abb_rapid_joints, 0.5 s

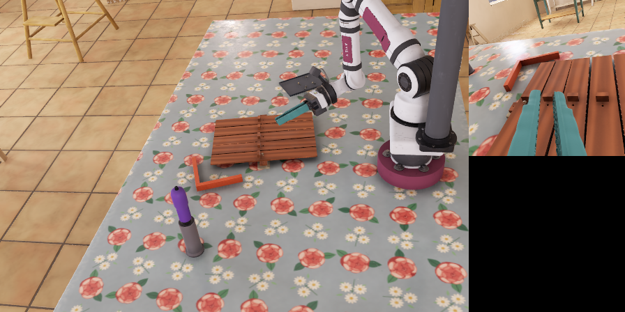R joints 53 57 129 71 90 -11, 363 -97 83, 83 49 -26, 40 -85 -35, 14. Camera 111 1071 959, 26 -73 -64, -97 -22 -14
MoveAbsJ [53.4,57.3,128.6,70.5,90.3,-11.4], vmax, fine, tool0;
g_MoveTo 14.0;

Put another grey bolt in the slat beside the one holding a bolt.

MoveAbsJ [62.5,56.8,96.2,35.6,85.3,43.7], vmax, fine, tool0;
